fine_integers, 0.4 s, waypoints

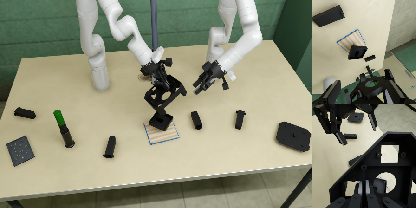R 393 -1 277, 20 52 -83, 92 -39 -2, 4. L 428 131 272, 14 -72 -68, 90 -19 39, 85. Camera 1292 -143 1121, -68 7 -73, 12 99 -1
39253,-114,27742,-22737,-15018,-6752,359,42838,13127,27160,19352,13346,-4168,8509

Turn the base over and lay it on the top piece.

39869,205,19159,-26956,-14661,-1729,0,43776,14451,22841,18053,17722,-6696,8540
